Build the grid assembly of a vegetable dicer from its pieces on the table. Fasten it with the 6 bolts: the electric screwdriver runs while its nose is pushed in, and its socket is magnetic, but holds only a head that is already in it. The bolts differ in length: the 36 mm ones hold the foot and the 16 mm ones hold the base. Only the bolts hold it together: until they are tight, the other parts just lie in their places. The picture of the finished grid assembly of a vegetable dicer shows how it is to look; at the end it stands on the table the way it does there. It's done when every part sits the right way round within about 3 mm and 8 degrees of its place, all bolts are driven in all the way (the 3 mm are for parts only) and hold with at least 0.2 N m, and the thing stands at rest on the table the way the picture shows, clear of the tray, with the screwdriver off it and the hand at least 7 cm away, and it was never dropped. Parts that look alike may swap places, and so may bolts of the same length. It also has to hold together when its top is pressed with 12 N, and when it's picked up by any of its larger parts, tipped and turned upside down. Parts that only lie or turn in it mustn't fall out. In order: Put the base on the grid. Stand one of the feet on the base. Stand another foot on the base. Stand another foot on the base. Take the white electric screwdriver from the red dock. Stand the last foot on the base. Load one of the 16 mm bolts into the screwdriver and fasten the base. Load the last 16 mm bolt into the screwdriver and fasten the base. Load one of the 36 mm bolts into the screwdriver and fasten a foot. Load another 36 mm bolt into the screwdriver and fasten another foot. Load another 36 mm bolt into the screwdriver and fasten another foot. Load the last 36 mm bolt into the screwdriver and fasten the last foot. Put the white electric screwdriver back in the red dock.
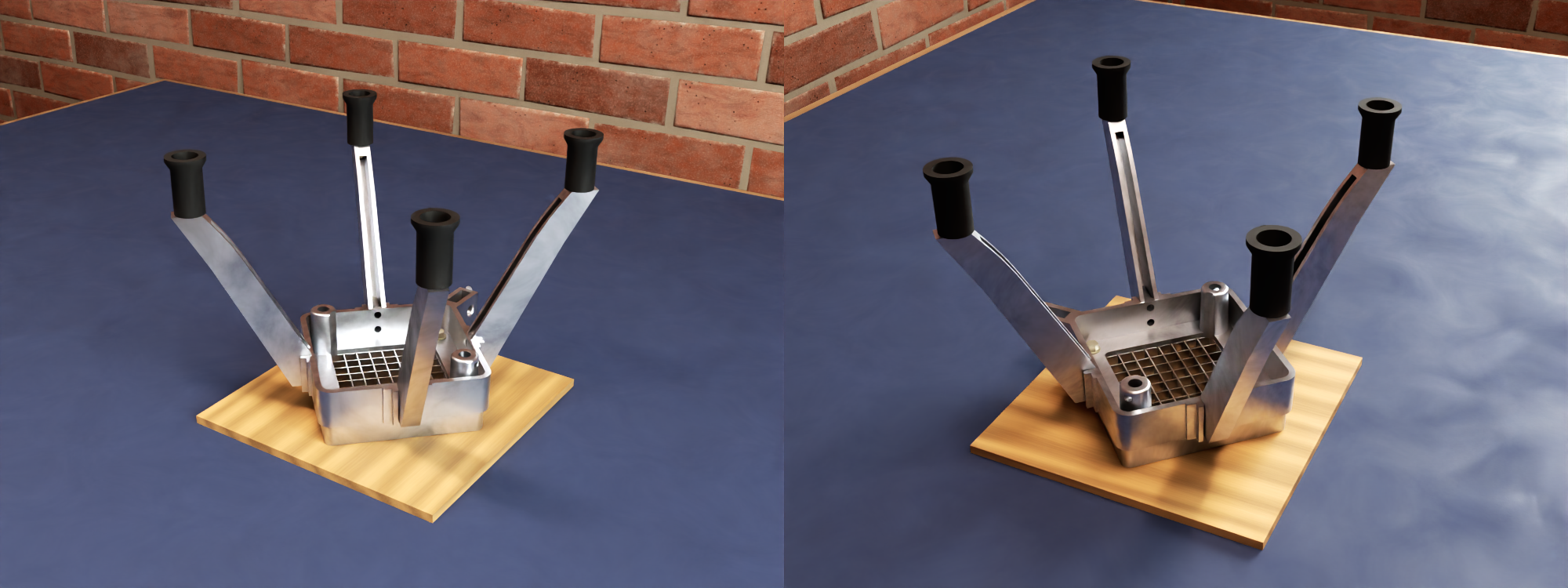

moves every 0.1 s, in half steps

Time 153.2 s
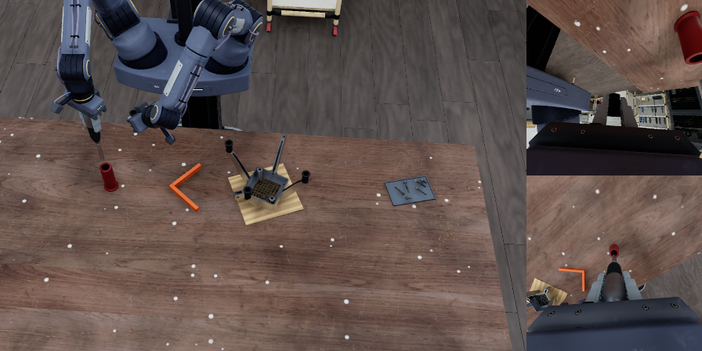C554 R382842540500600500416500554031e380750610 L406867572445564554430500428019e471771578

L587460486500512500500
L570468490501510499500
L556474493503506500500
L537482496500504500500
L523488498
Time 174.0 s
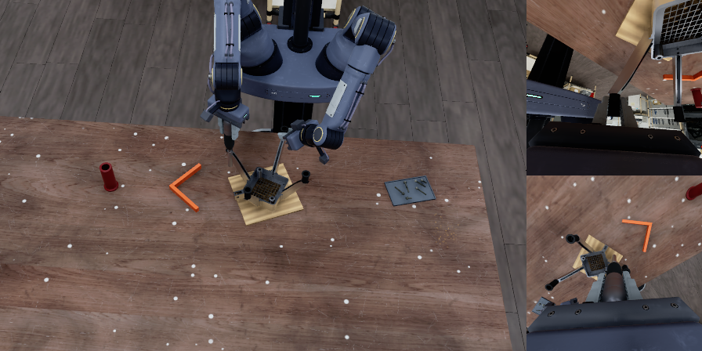C554 R482842535500600500416500554031e480750606 L522875564449564557425500433019e580774569

hold
hold
hold
hold
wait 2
R503496503 L503498500
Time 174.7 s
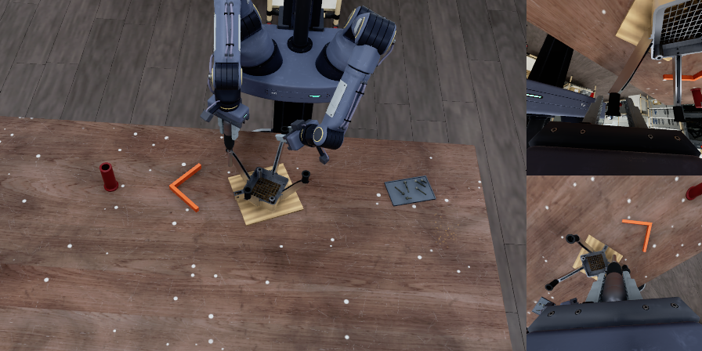C554 R482842535500600500416500554031e480750606 L522875564449564557425500433040e580774569

R514490503 L509492492
R532480506 L519484482500500500475
R555468507 L531478472
R573462509 L541478465499498496500
R586456511 L561482463498494489500
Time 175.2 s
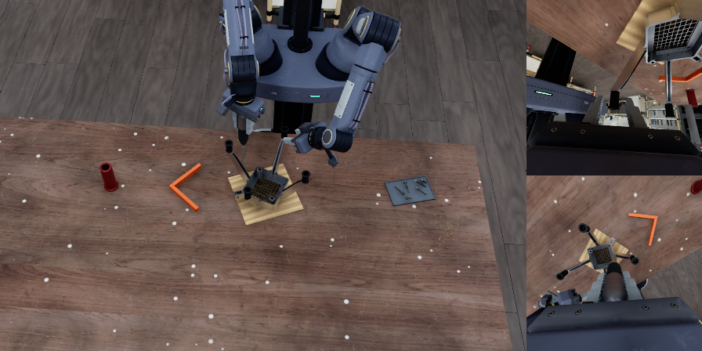C554 R492837536500600500416500554031e483748608 L528871558449564557426501433040e583773570

R593450513 L581488461498488480500
R597448514 L597494463496482471500
R597448514 L605502467494478467500
R597448514 L608508470494478467500
R596450513 L607514472494478470500
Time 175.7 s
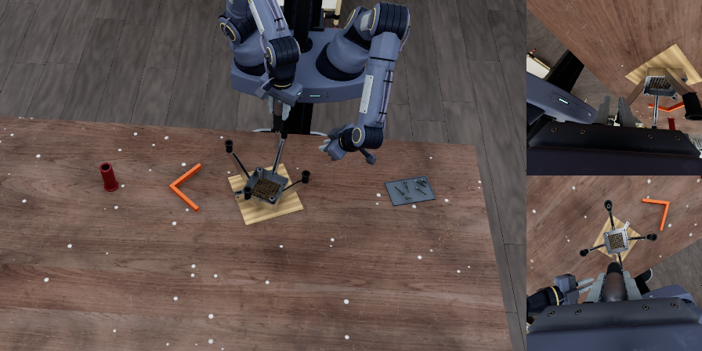C554 R520823539500600500416500554031e491747611 L556871547459579545442516420015e588768574

R597452512 L607516475491476470500
R594454511 L606520479491476470500
R593452513 L607522478491476473500
R586454511 L607526478491476473500
R575462511 L604528478490474474500e506506495
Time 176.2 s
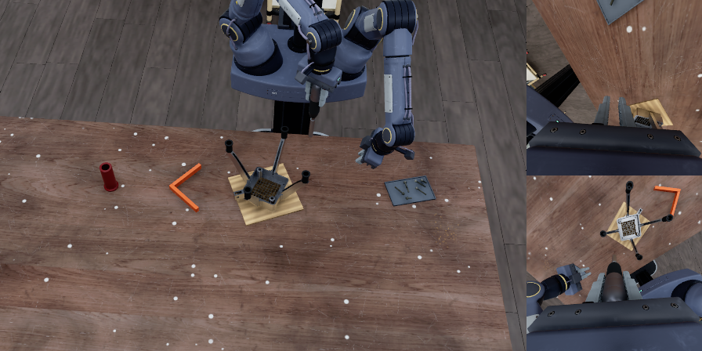C554 R544811541500600500416500554031e503749609 L584877541472591531466521408015e593766576

R558470510 L602530478488474475500
R536478507 L600534479488474475500
R524484505 L600538482487474474500
R515490505 L597542485486472475500
R510490505 L596548483484470477500
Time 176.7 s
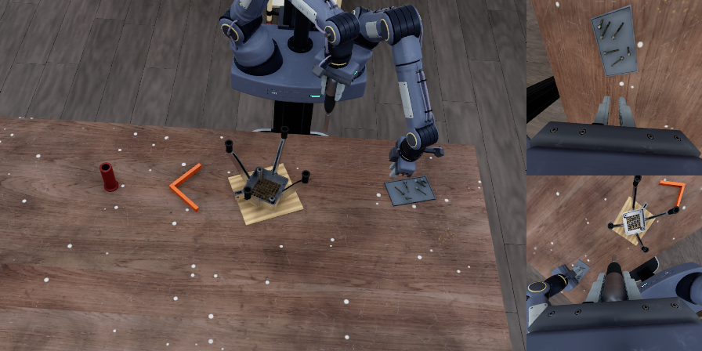C554 R552807542500600500416500554031e509751608 L609886536485597517491516402015e596770573

L591558484483470478500
L583564487482470481500
L563568492485474484500
L544570492488482487500
L523562495492490491500
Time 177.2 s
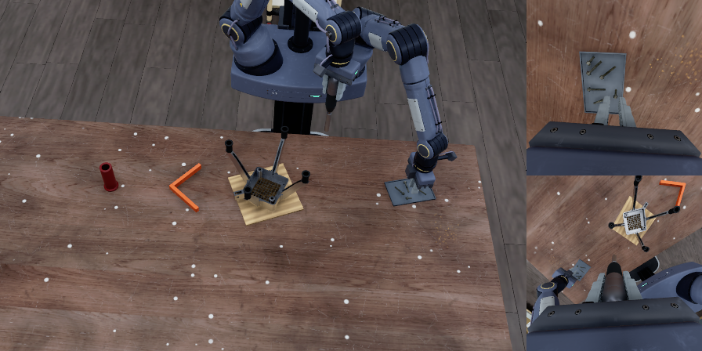C554 R553807542500600500416500554031e509752608 L629905532499600501517501402015e601780566

L507548499
L499530501
L499518501
L499510501
L499508501
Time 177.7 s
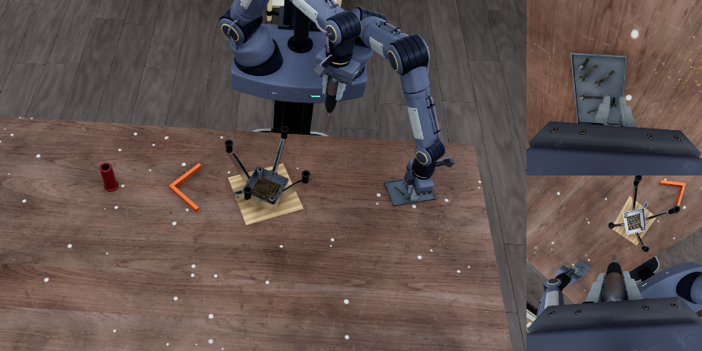C554 R553807542500600500416500554031e509752608 L630912532500600500518500402015e603786563

hold
hold
hold
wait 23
L499502501
L499504501
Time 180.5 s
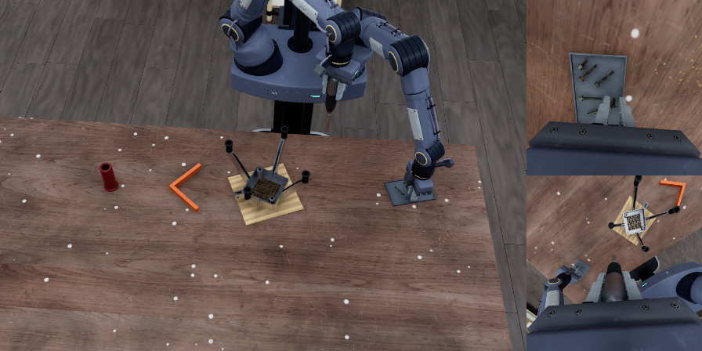C554 R553807542500600500416500554031e509752608 L629913532500600500518500402015e603787563

L499506501
L499506501
L500506503
L500506503
hold
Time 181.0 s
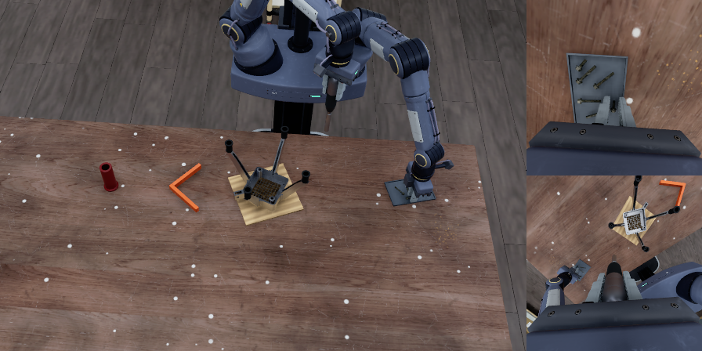C554 R553807542500600500416500554031e509752608 L630915532500600500518500402015e604789562

L499498501
hold
hold
hold
hold
hold
hold
hold
L497498503500500500494
hold
hold
L499498501
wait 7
L498498504
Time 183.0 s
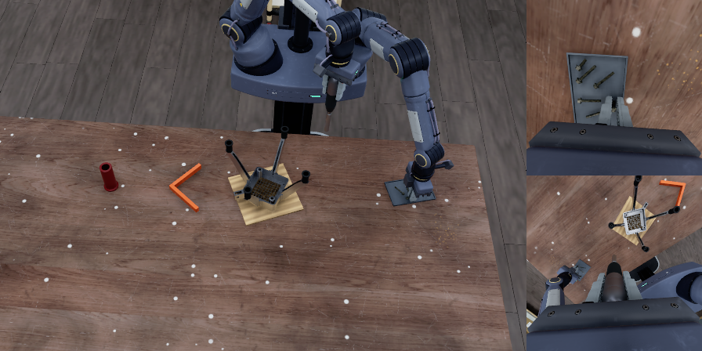C554 R553807542500600500416500554031e509752608 L630915532500600500518500402008e604789562

L498498507
L497500506
L497502503
L499504501
hold
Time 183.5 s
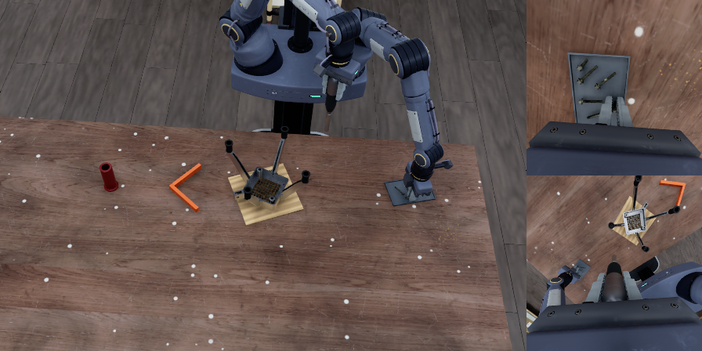C554 R553807542500600500416500554031e509752608 L629916532500600500518500402008e604789562

L499500501
L499498501500500500491
hold
hold
hold
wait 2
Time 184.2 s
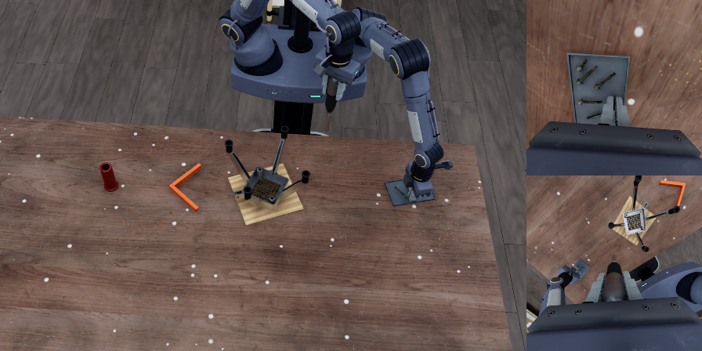C554 R553807542500600500416500554031e509752608 L630916532500600501518501402004e604789562

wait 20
R504496502 L499492501
R518494499 L499478501
R537494496 L496458501500500503500
R555496495 L491436502500502508500
R557502494 L481424506500504521500
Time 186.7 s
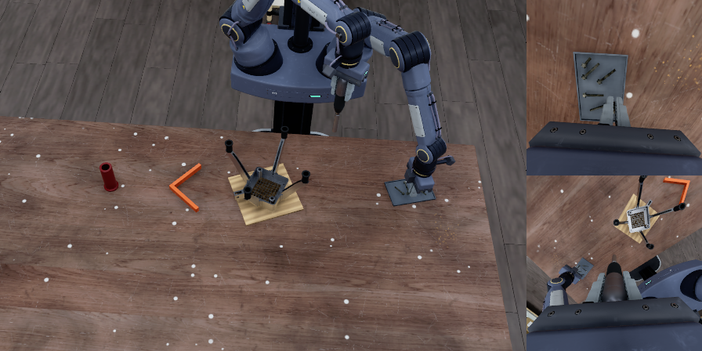C554 R561806541500600500416500554031e515755605 L629908532497600500518501402004e604783565

R543512496 L467418508501506537500
R520518498 L451418509501508545500
R506518500 L440420511500508551500
R497512503 L431426514500508551500
R497508503 L426430514499508552500
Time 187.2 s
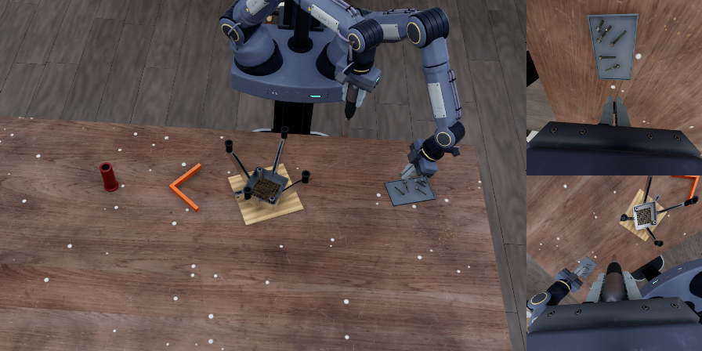C554 R567811540500600500416500554031e519758602 L616887535459591502510507401004e616773577

R497502503 L421436515499508552500
L416438515498508554500
R497498503 L413442514496506552500
L410444514495506554500
L411446516495506554500
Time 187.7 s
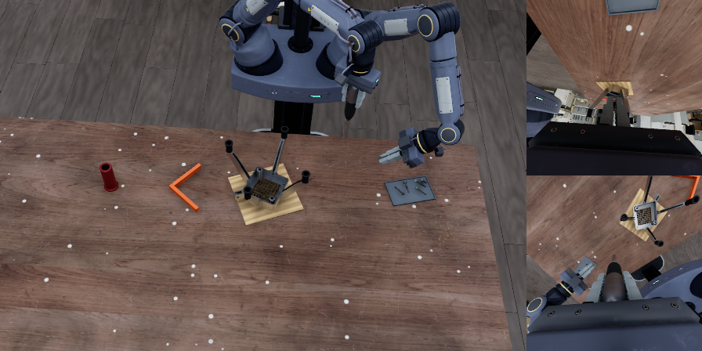C554 R567812540500600500416500554031e519758602 L595872538423563504500506400004e624773581

L414452513496504552500
L416454512495502551500
L419458512496502547500
L429464511495502537500
L440472509497502524500
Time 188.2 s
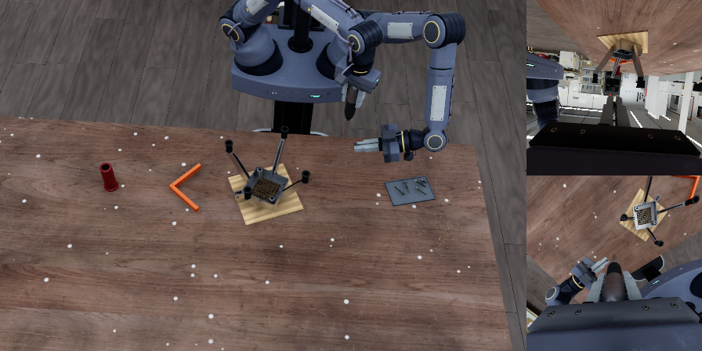C554 R567812540500600500416500554031e519758602 L574861541404526505495501400004e628779579

L460480504498500510500
L471486504
L481492503500500500500
L489494502
L493496501
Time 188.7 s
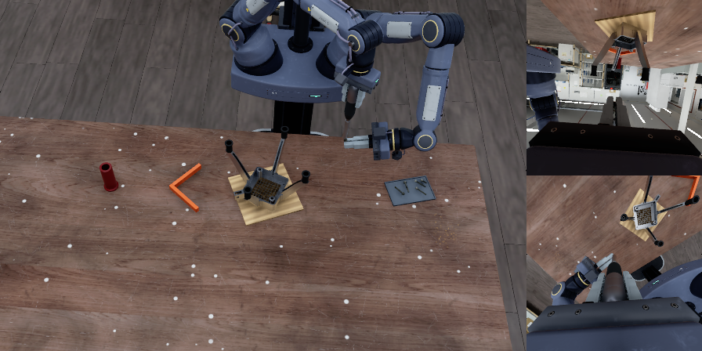C554 R567812540500600500416500554031e519758602 L567858541402521505495501400004e627778579

hold
hold
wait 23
R498500504
R502508509
R506514513
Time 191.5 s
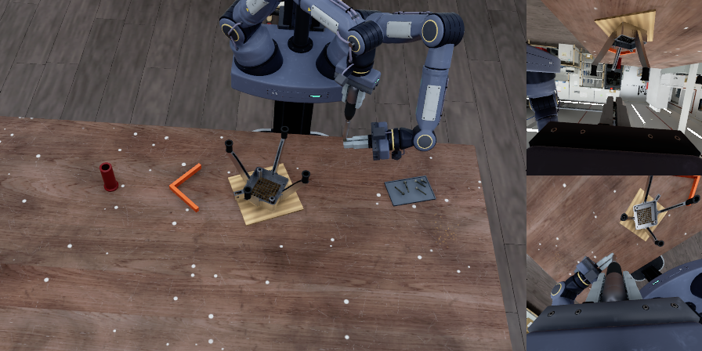C554 R567813540500600500416500554031e519758603 L567858541402522505495501400004e627778579

R505514512500502500500
R500510506500500500500
R497506503500492500500
R497504503500482500500
R497502503500462500500 L497496503
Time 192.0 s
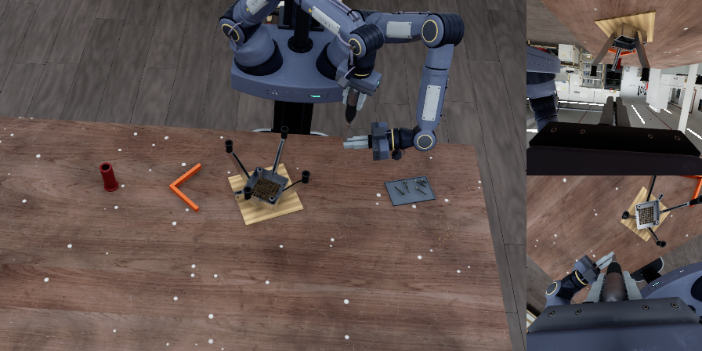C554 R568816542500600500413500549031e519758603 L567858541403522505495501400004e627778579

R497502503500440500500
R497502503500424500500
R497502503500412500500
R497500503501408499500
R497496503501408499500
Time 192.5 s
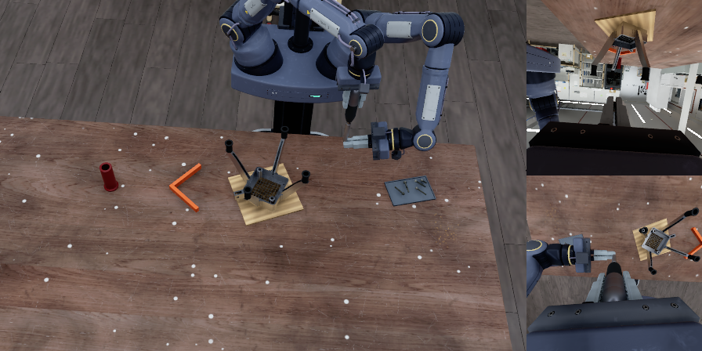C554 R568816542499600500400499490031e516758600 L567857541402522505495501400003e627778579

R497498503500408500500
R497498503500412500500
R497498503500424500500
R497498503500440500500
R497498503500466500500
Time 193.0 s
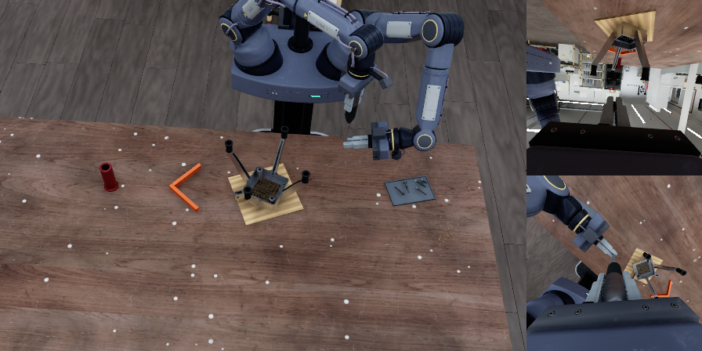C554 R567816542500600500438500421031e512759597 L567858541402522505495501400003e627778579

hold
hold
hold
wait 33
L499498501500500500515
hold
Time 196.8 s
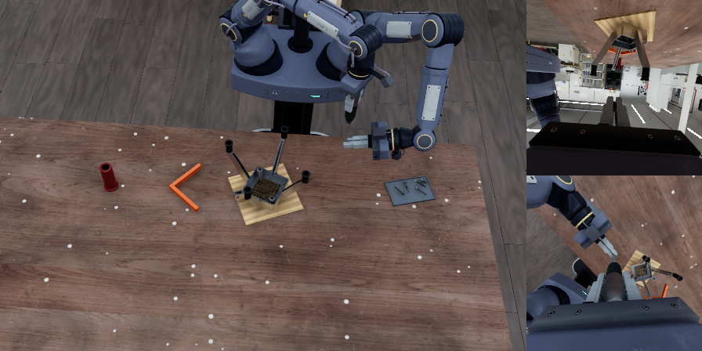C554 R567816542500600500442500419031e512759597 L567858541403522505495501400004e627778579

hold
hold
hold
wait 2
L508498503
L524498503
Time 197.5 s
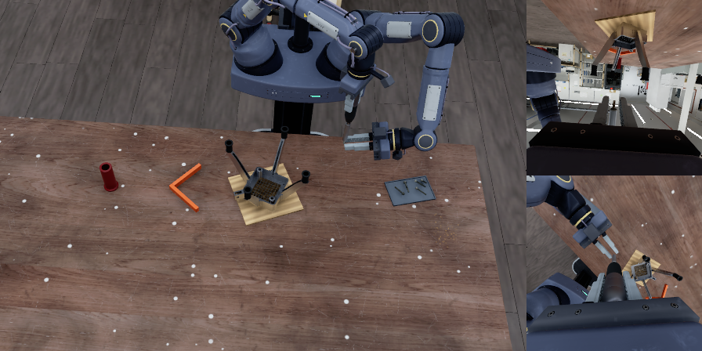C554 R567817542500600500442500419031e512759597 L568857541402522505495501400019e627778579

L543500499499500499500
L557502500497500494500
R487500501 L568510503492502483500
R470506500 L576518506486504467500
R446510495 L580526511482508457500
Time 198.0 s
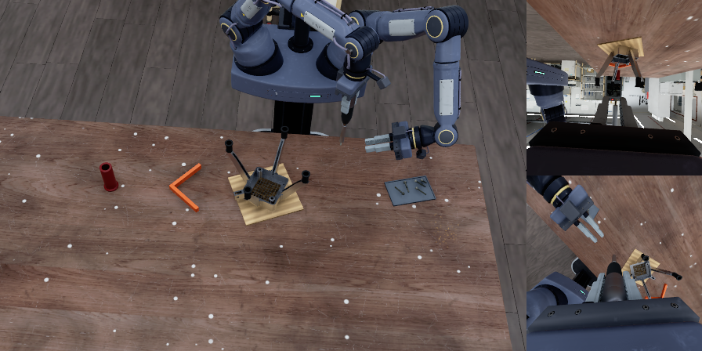C554 R564818541500600500442500419031e510758597 L586861541408538505493494400019e629776583

R424514491 L579530512479510454500
R406516486 L577534513481510452500
R395518485 L581538515481510452500
R393520484 L580544516484512453500
R395522482 L580548516485514454500
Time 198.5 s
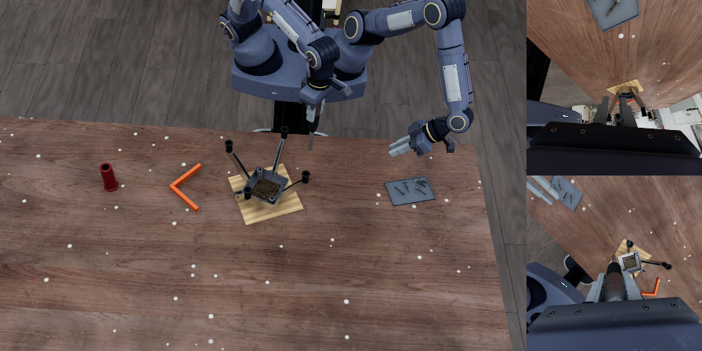C554 R541823538500600500442500418031e495753600 L605870544429570504480484403019e627768588

R392526482 L577554516485516451500
R395526485 L573556518487516453500
R395530485 L569562516488516451500e478498485
R395534485 L564568514491516451500
R397542485e466504498 L553572511492518450500
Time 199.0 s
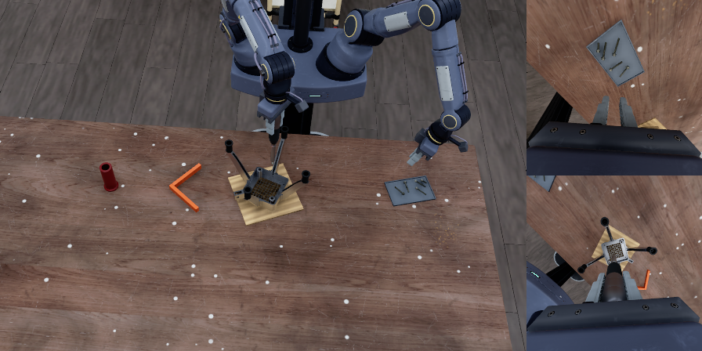C554 R511833532500600500442500418031e482752601 L626888548469595502457488411019e623767586

R406548486 L546574509494518452500
R418560488 L538576509493516457500
R431572490 L528576507496514466500
R455578495 L515568505498510477500
R479574500 L506552503499504487500
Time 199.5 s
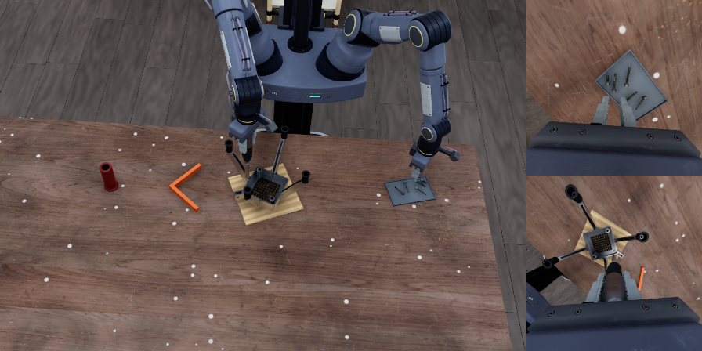C554 R494851529500600500442500418031e476755597 L634907549499600500444500417019e617775575

R496562504 L500536503
R498546504 L500522503
R498534504 L500512503
R500530503 L499508501
R501526501 L499504501
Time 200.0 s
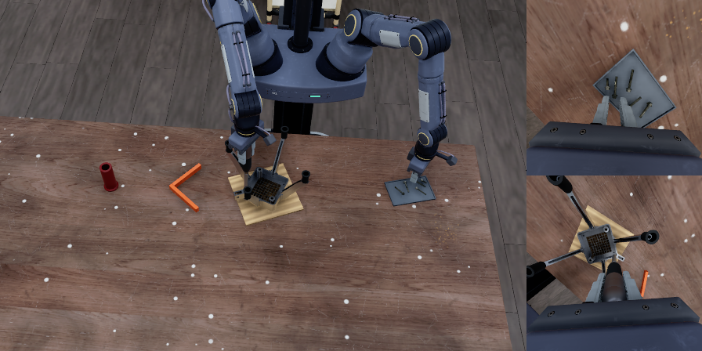C554 R494863530500600500442500418031e476759591 L634912550500600500444500417019e618780572

R500520503
R499512501
R500508503
R499502501
hold
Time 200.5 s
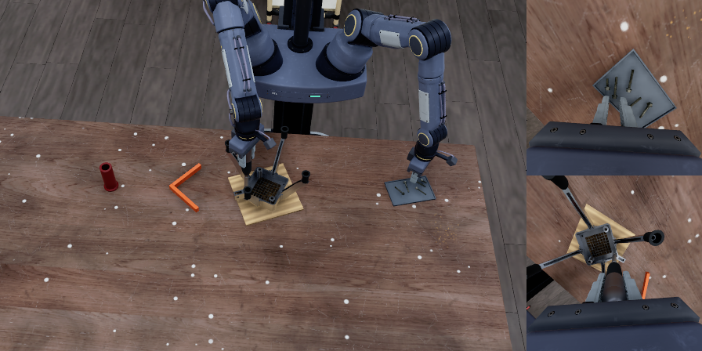C554 R494866529499600500442500418031e477760589 L634912550500600500444500417019e618780572

hold
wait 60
R500498503
R501502501 L500500500500502500500
R503506503 L500504500
R503506503 L501506501500502500500
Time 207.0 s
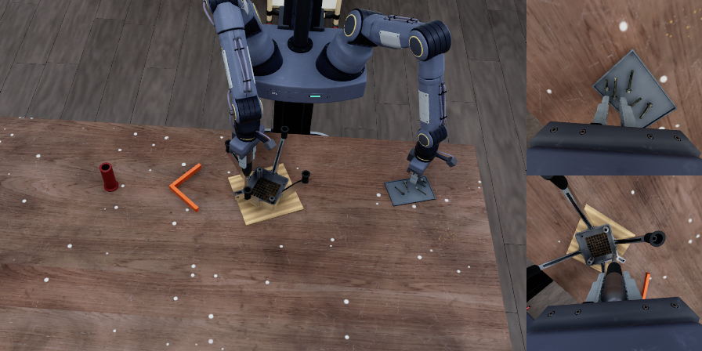C554 R494867529500600500442500418031e477761589 L634913549500600500443500418019e618781571

R500506503 L500504503
R499504501 L500504503
R497504503 L499504501
R499502501 L499504501
R500504503 L499504501
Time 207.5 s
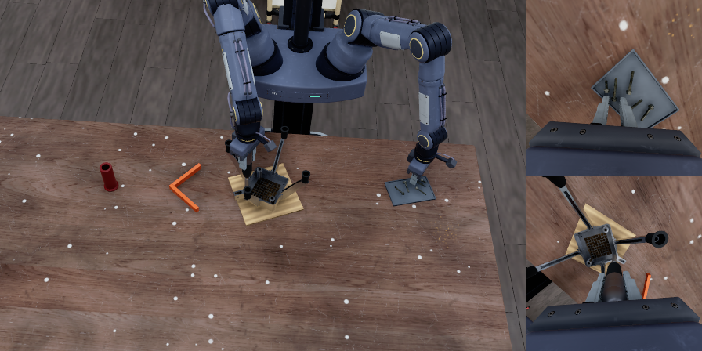C554 R494869529500600500442500418031e477761588 L634915549500600500443500418019e618782571

R500506503
R498506504
R497504503
R497504503
hold
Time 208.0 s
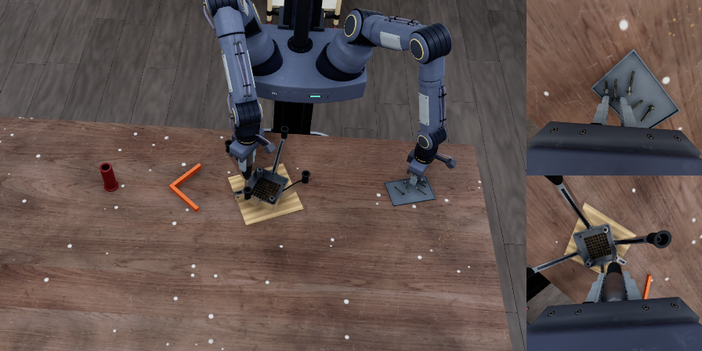C554 R494871529500600500442500418031e477762587 L634915549500600500443500418019e619783570

R500500503
R500498503
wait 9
L499498501500500500481
R500500503
R500504503
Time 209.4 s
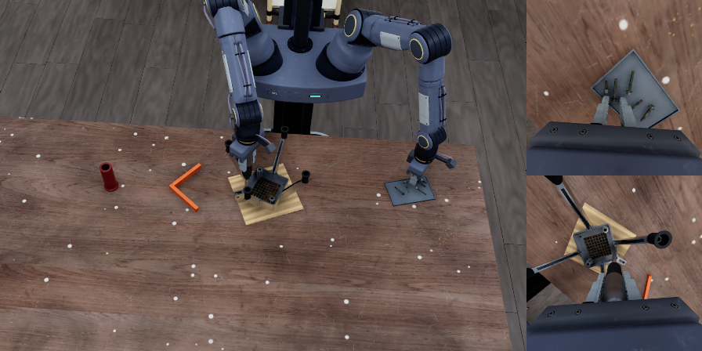C554 R494871529499600500442500418031e477762587 L634915549500600500443500418012e619783570

R500508503
R497512503
R497510503
hold
R500508503
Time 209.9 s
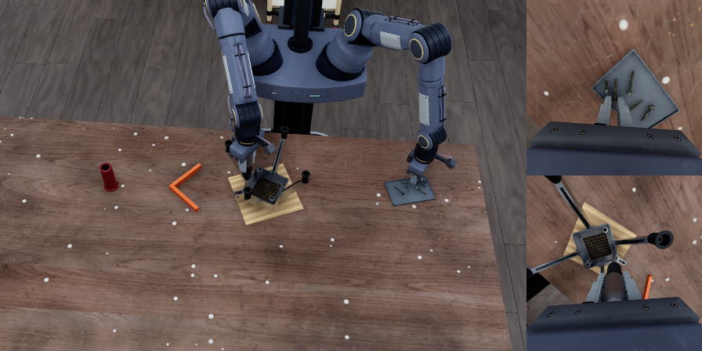C554 R494872529500600500442500418031e477763586 L634915549500600500443500418011e618783570

hold
hold
hold
hold
R498508504
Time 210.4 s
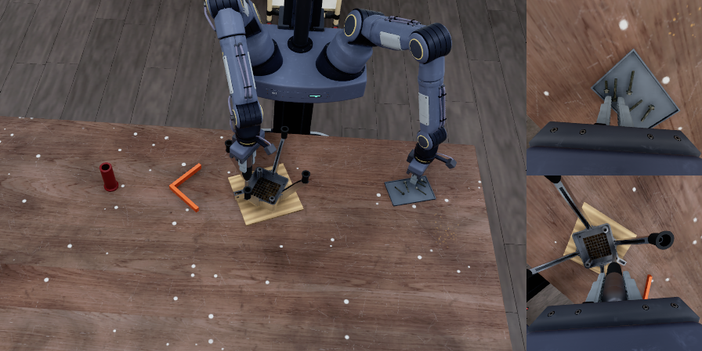C554 R494872529499600500442500418031e478763586 L634915549500600500443500418011e618783570

hold
R500508503
hold
R500508503
hold
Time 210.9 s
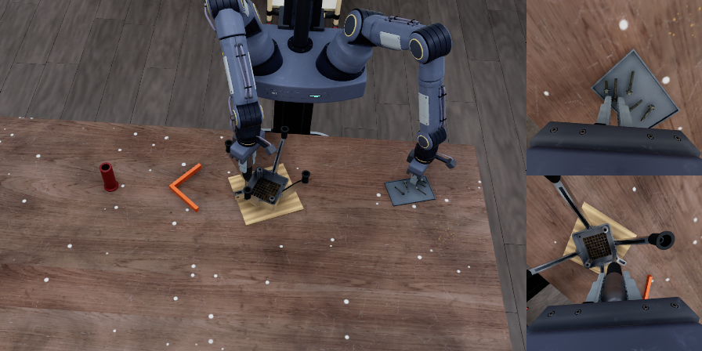C554 R494873529499600500442500418031e478763586 L634915549500600500443500418011e618783570

R497508503
hold
R498508504
R500508503
R500508503
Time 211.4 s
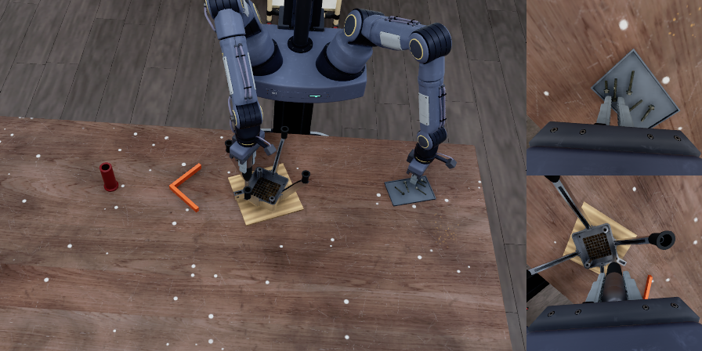C554 R494873529499600500442500418031e478763586 L634915549500600500443500418011e618783570

hold
R498508504
hold
R498508504
hold
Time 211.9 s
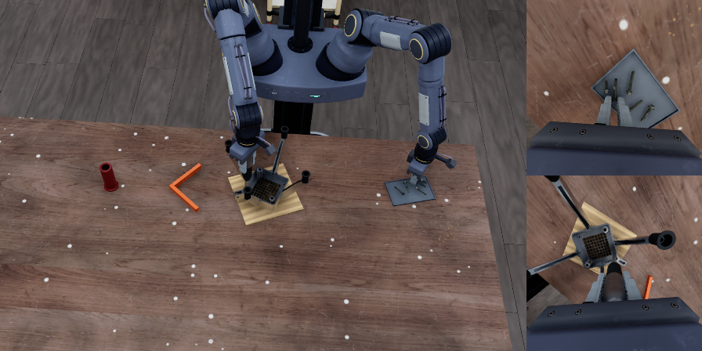C554 R494873529499600500442500418031e478763586 L634915549500600500443500418011e618783570

hold
hold
hold
hold
hold
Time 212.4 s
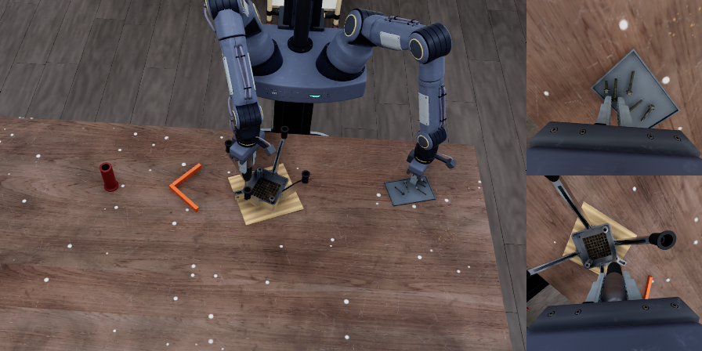C554 R494874529499600500442500418031e478763586 L634915549500600500443500418011e618783570

hold
hold
R500506503
hold
hold
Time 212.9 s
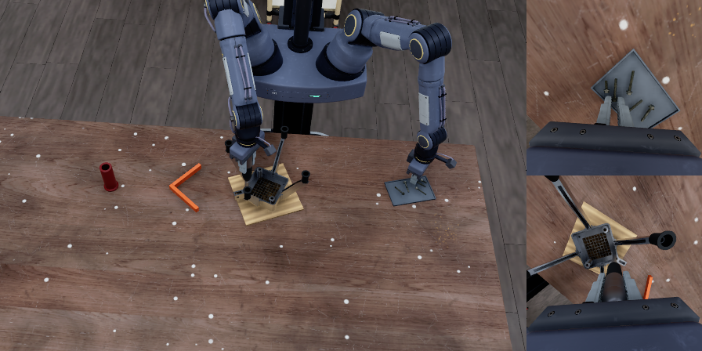C554 R494874529499600500442500418031e478763586 L634915549500600500443500418011e618783570

hold
hold
hold
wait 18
L500488503
L500478503500502500500
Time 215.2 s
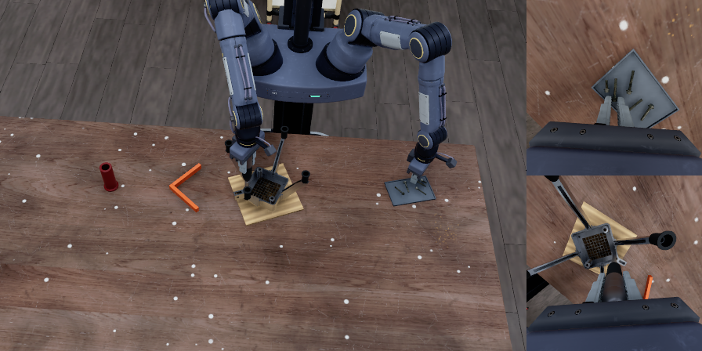C554 R494874529499600500442500418031e478763586 L634914549500600500443500418011e618782571

L497478503500512500500
L497486503500524500500
L496494504500536500500
L496498504500540500500
L496502504499534499500
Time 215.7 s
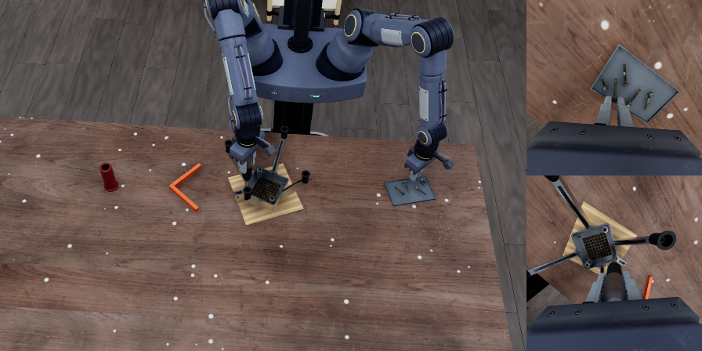C554 R494874529499600500442500418031e478763586 L633911550500600501423500436011e619779573

L497504503499524499500
L497508503500512500500
L499512501
L499514501
L499510501500500500500
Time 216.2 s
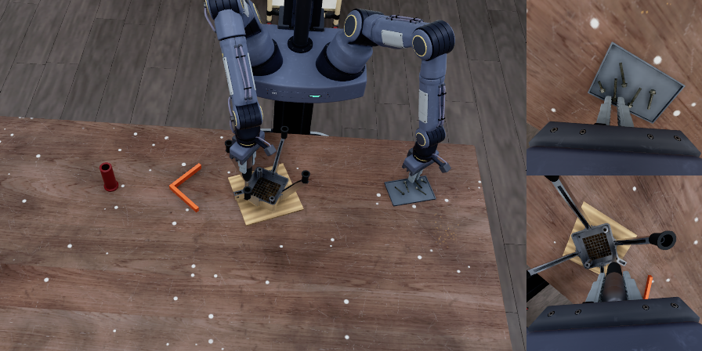C554 R494874529499600500442500418031e478763586 L633915550500600501419500442011e620782572

L499504501
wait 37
L499498501500500500514
L499498501500500500509
hold
hold
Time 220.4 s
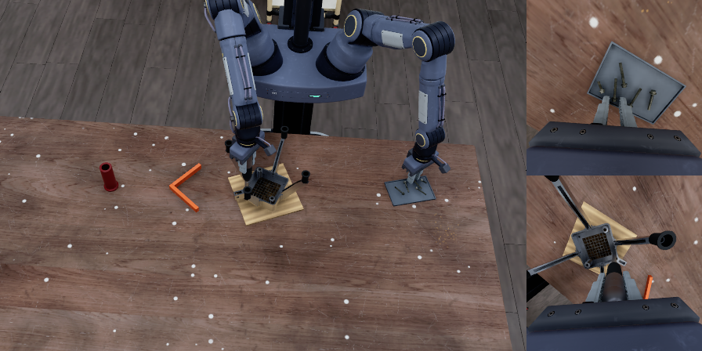C554 R494874529499600500442500418031e478763586 L633915550500600501419500442018e621782572

hold
hold
hold
hold
R498502504 L500494503
R498488504 L500480503
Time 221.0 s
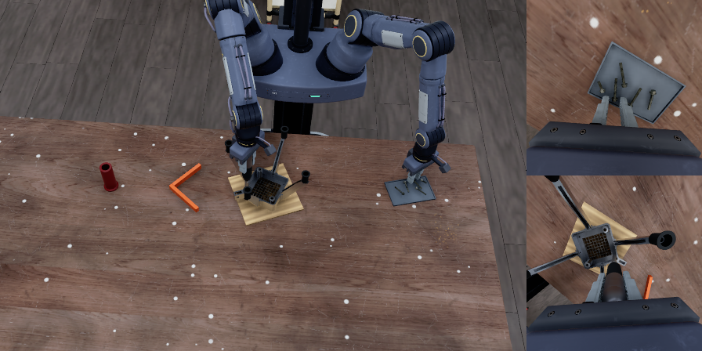C554 R494873529499600500442500418031e478763586 L633915550500600501419500442020e621782572

R498476504 L506466500500496500500
R500464503 L520458495500482500500
R500452503 L536460492500472500500
R501448501 L547478489500466500500
R504442502 L544500492500470500500
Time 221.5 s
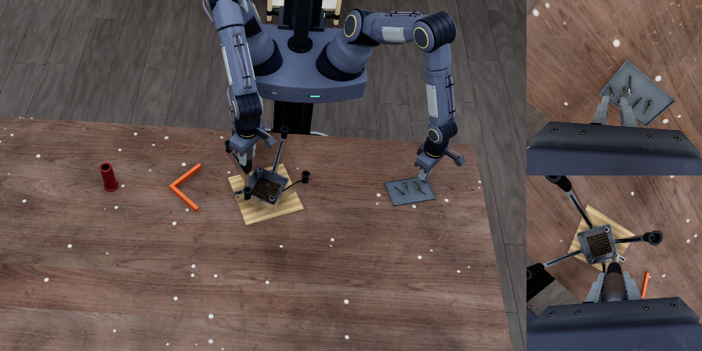C554 R494863530499600500442500418031e477759590 L641906548500600501432500427020e621777576

R513426502 L529518496500482500500
R522414507 L510526499499492499500
R535408512 L501524501
R549412515 L499514501
R562414517 L499508501
